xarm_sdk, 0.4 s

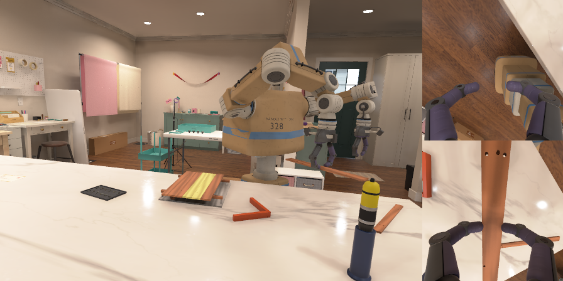R 387 -135 147, -1 0 -100, 8 100 0, 29, tips 0 -23 130, 0 22 130. L 330 281 140, 0 0 -100, 4 -100 0, 44, tips 0 31 130, 0 -30 131. Base. Camera 875 -992 378, -80 58 -16, 58 81 4
right.set_servo_cartesian([386.8, -134.9, 146.9, -179.9, -0.6, 175.5])
right.set_gripper_position(193)
right.move_thumb(0.0, -23.5, 129.7)
right.move_index(0.0, 21.8, 130.0)
left.set_servo_cartesian([330.0, 281.2, 140.1, -179.8, 0.0, 2.1])
left.set_gripper_position(295)
left.move_thumb(0.0, 30.7, 129.8)
left.move_index(0.0, -29.7, 130.7)
base.move(0.0, 0.0, 0.0)

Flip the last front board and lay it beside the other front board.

right.set_servo_cartesian([387.6, -117.4, 150.2, -180.3, -0.4, 179.9])
right.set_gripper_position(92)
right.move_thumb(0.0, -10.3, 123.1)
right.move_index(0.0, 1.1, 119.0)
left.set_servo_cartesian([330.0, 281.0, 139.9, -179.8, 0.1, 2.1])
left.set_gripper_position(294)
left.move_thumb(0.0, 31.4, 129.7)
left.move_index(0.0, -29.5, 130.7)
base.move(0.2, 0.2, 0.0)
